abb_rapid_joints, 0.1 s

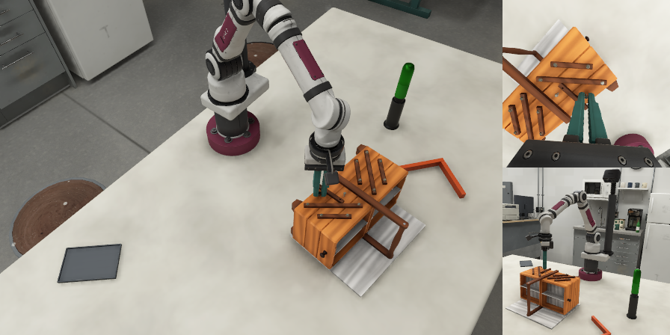R joints 17 27 96 -18 67 -161, 397 -124 172, 0 0 -100, -82 -58 0, 6. Camera 645 -603 921, -44 45 -78, 77 64 -6
MoveAbsJ [17.4,27.4,95.6,-18.2,66.9,-160.7], vmax, fine, tool0;
g_MoveTo 6.1;

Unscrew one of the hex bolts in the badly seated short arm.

MoveAbsJ [17.2,27.3,95.7,-18.2,66.8,-160.6], vmax, fine, tool0;
g_MoveTo 12.1;
